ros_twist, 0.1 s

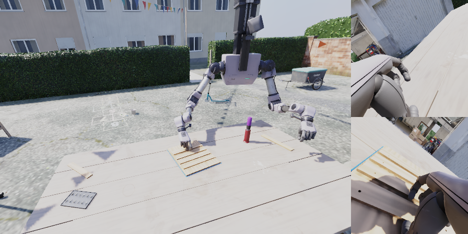R 522 -464 14, 13 6 -99, 94 32 14, 25, tips 14 19 109, 23 75 110, 5 44 65, -12 42 58, -28 39 53. L 581 276 123, 22 -20 -95, -91 29 -28, 30, tips 15 -15 108, 24 -78 110, 5 -43 74, -11 -40 66, -27 -38 59. Base. Camera 1526 -446 734, -91 -9 -41, -8 100 -5

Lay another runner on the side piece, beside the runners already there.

right_twist: {linear: {x: -0.001, y: 0.001, z: 0.005}, angular: {x: 0.02, y: -0.03, z: -0.01}}
right_gripper: {position: 0.025}
right_thumb: {thumb_x: 0.012, thumb_y: -0.003, thumb_z: -0.008}
right_index: {index_x: 0.000, index_y: 0.000, index_z: 0.000}
right_middle: {middle_x: 0.000, middle_y: 0.003, middle_z: 0.016}
right_ring: {ring_x: 0.001, ring_y: -0.005, ring_z: 0.029}
right_little: {little_x: 0.002, little_y: -0.005, little_z: 0.025}
left_twist: {linear: {x: 0.000, y: 0.000, z: 0.000}, angular: {x: 0.00, y: 0.00, z: 0.00}}
left_gripper: {position: 0.031}
left_thumb: {thumb_x: 0.000, thumb_y: 0.000, thumb_z: 0.000}
left_index: {index_x: 0.000, index_y: 0.000, index_z: 0.000}
left_middle: {middle_x: 0.000, middle_y: 0.000, middle_z: 0.000}
left_ring: {ring_x: 0.000, ring_y: 0.000, ring_z: 0.000}
left_little: {little_x: 0.000, little_y: 0.000, little_z: 0.000}
cmd_vel: {linear: {x: 0.000, y: 0.000}, angular: {z: 0.00}}
